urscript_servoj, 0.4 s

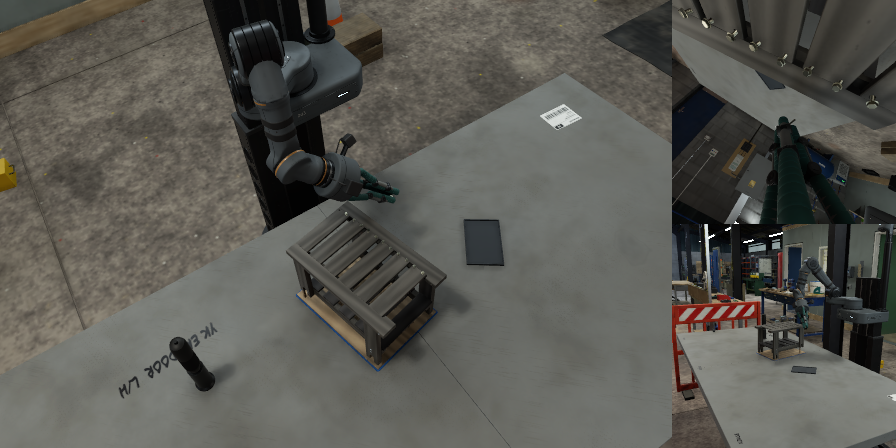R joints 54 -42 34 133 67 57 -83, 486 28 226, 21 72 -66, -25 -61 -75, 9. Torso joints 802. Base. Camera 1176 -459 1242, -54 26 -80, 53 84 -8
servoj([0.9471, -0.7380, 0.5902, 2.3147, 1.1708, 1.0001, -1.4570])
rq_move(236)
set_torso([0.802])
set_base([0.000, 0.000, 0.0000])

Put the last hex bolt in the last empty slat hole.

servoj([1.1991, -0.6110, 0.8616, 2.1098, 0.7681, 1.4700, -1.8044])
rq_move(239)
